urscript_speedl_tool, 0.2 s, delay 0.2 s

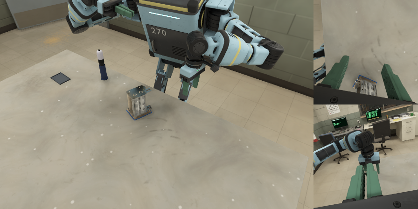R -106 325 887, 83 18 -53, -54 0 -84, 6. L 143 581 734, -1 100 0, -68 0 -74, 60. Base. Camera 853, 0 67 74, 100 0 0

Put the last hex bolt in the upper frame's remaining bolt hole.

speedl(in_tool([0.000, 0.000, 0.000, 0.00, 0.00, 0.00]), a=5) # right
rq_move(255) # right
speedl(in_tool([0.000, 0.000, 0.000, 0.00, 0.00, 0.00]), a=5) # left
rq_move(117) # left
set_base([-0.037, 0.162, -0.39])
